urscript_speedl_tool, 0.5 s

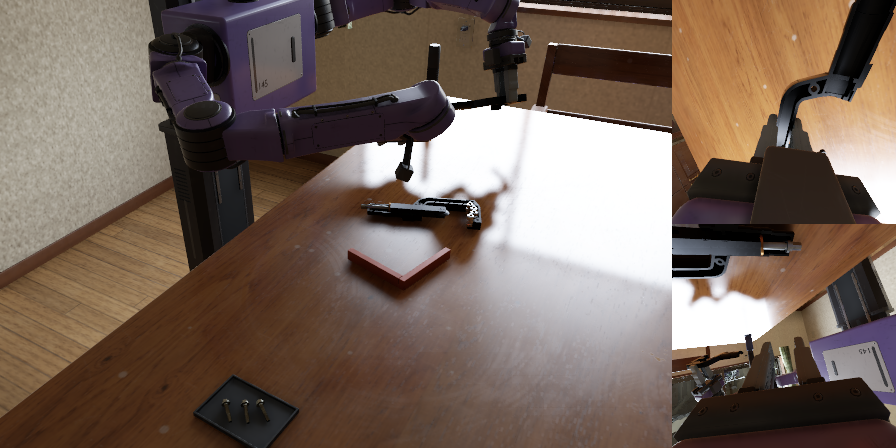R 101 434 1009, -16 56 81, -99 -6 -16, 30. L 405 465 1312, 11 91 -41, -44 42 80, 20. Camera 600, -1 53 85, 100 1 0

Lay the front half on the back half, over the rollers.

speedl(in_tool([-0.009, 0.004, 0.003, 0.27, -0.31, -1.03]), a=5) # right
rq_move(175) # right
speedl(in_tool([0.219, -0.049, 0.031, 0.65, 0.28, 0.23]), a=5) # left
rq_move(255) # left
